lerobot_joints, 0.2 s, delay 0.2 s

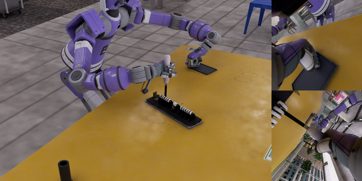R joints 72 53 -31 96 -49 47 24, 614 -156 184, 86 50 -6, -50 86 -5, 0, tips 35 64 102, 20 40 65, 6 39 65, -10 37 58. L joints 103 48 -75 67 114 -101 -115, 494 272 -2, -4 -5 -100, 69 72 -6, 0, tips 18 -40 104, 19 -55 106, 6 -43 67, -10 -41 59. Torso joints 297. Base. Camera 1275 -1522 905, -49 73 -48, 84 54 -3
{"right_j1.pos": 72.1, "right_j2.pos": 52.5, "right_j3.pos": -30.5, "right_j4.pos": 95.5, "right_j5.pos": -48.6, "right_j6.pos": 47.3, "right_j7.pos": 24.4, "right_grip.pos": 0, "right_thumb_x.pos": 34.7, "right_thumb_y.pos": 64.5, "right_thumb_z.pos": 101.9, "right_index_x.pos": 20.0, "right_index_y.pos": 39.8, "right_index_z.pos": 65.2, "right_middle_x.pos": 5.8, "right_middle_y.pos": 39.1, "right_middle_z.pos": 64.9, "right_ring_x.pos": -10.0, "right_ring_y.pos": 37.2, "right_ring_z.pos": 58.4, "left_j1.pos": 103.4, "left_j2.pos": 48.0, "left_j3.pos": -75.4, "left_j4.pos": 66.6, "left_j5.pos": 114.3, "left_j6.pos": -101.2, "left_j7.pos": -114.8, "left_grip.pos": 0, "left_thumb_x.pos": 17.8, "left_thumb_y.pos": -40.2, "left_thumb_z.pos": 104.0, "left_index_x.pos": 19.0, "left_index_y.pos": -55.3, "left_index_z.pos": 105.7, "left_middle_x.pos": 6.3, "left_middle_y.pos": -43.2, "left_middle_z.pos": 66.8, "left_ring_x.pos": -10.1, "left_ring_y.pos": -41.0, "left_ring_z.pos": 58.7, "t1.pos": 297.0, "forward.pos": 0.0, "left.pos": 0.0, "turn_left.pos": 0.0}

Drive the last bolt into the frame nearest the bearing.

{"right_j1.pos": 72.4, "right_j2.pos": 52.7, "right_j3.pos": -30.8, "right_j4.pos": 95.6, "right_j5.pos": -48.7, "right_j6.pos": 47.3, "right_j7.pos": 24.9, "right_grip.pos": 0, "right_thumb_x.pos": 34.3, "right_thumb_y.pos": 65.2, "right_thumb_z.pos": 101.4, "right_index_x.pos": 20.5, "right_index_y.pos": 45.8, "right_index_z.pos": 58.2, "right_middle_x.pos": 5.3, "right_middle_y.pos": 47.3, "right_middle_z.pos": 59.1, "right_ring_x.pos": -10.3, "right_ring_y.pos": 44.3, "right_ring_z.pos": 53.3, "left_j1.pos": 103.3, "left_j2.pos": 48.0, "left_j3.pos": -75.5, "left_j4.pos": 66.5, "left_j5.pos": 114.1, "left_j6.pos": -101.0, "left_j7.pos": -114.9, "left_grip.pos": 0, "left_thumb_x.pos": 17.8, "left_thumb_y.pos": -41.1, "left_thumb_z.pos": 104.0, "left_index_x.pos": 19.0, "left_index_y.pos": -53.6, "left_index_z.pos": 105.5, "left_middle_x.pos": 6.3, "left_middle_y.pos": -43.7, "left_middle_z.pos": 63.9, "left_ring_x.pos": -10.1, "left_ring_y.pos": -41.8, "left_ring_z.pos": 56.7, "t1.pos": 297.0, "forward.pos": 0.1, "left.pos": 0.1, "turn_left.pos": 0.0}
